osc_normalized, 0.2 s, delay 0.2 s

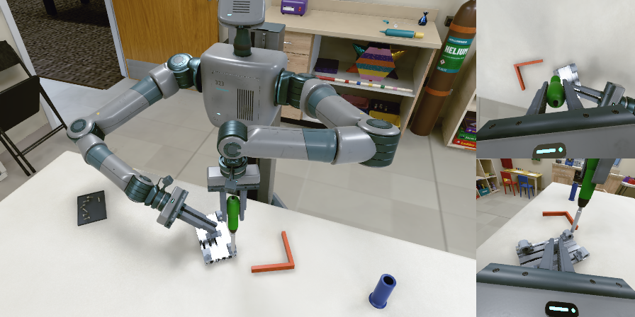R 527 71 61, -11 88 -46, 99 12 0, 10. L 569 160 198, 0 0 -100, 43 -90 0, 36. Base. Camera 1135 379 889, -73 -27 -63, -35 94 1

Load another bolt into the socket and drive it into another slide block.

[0.000, 0.000, 0.000, 0.000, 0.000, 0.000, 0.85, 0.002, -0.001, -0.020, 0.000, 0.000, 0.000, 0.59, 0.000, 0.000, 0.000]
